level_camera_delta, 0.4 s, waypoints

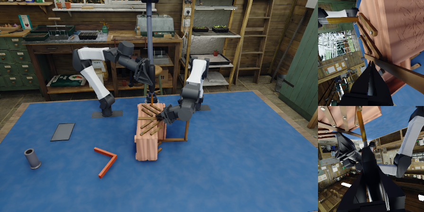R -25 444 887, 89 30 -35, 36 0 93, 35. L 6 571 775, -88 46 15, 37 84 -40, 3. Camera 744, 1 55 83, 100 -2 0

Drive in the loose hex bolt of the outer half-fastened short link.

R496498503500500500490 L500500500500500500501
